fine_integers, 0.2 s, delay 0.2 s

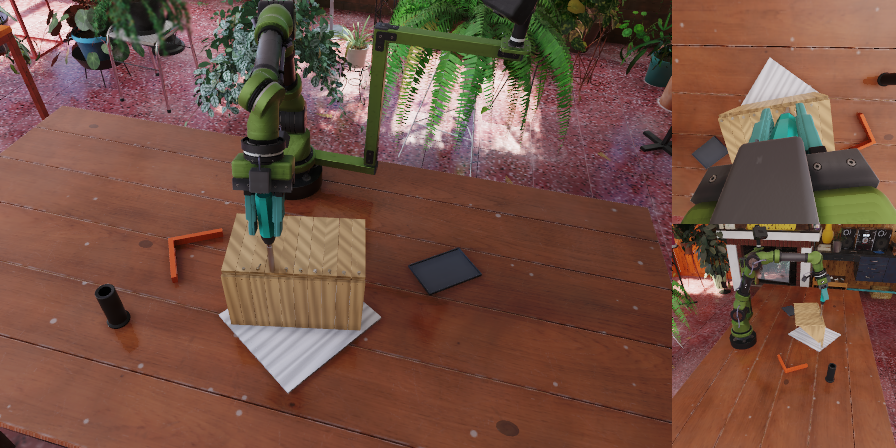R 484 124 306, 32 7 -94, 21 -98 0, 32. Camera 1028 377 887, -70 -17 -70, -25 97 2
48407,12403,30571,-30420,-3179,-5185,3211

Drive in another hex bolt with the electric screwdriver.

48420,12400,31239,-30376,-3158,-5245,0
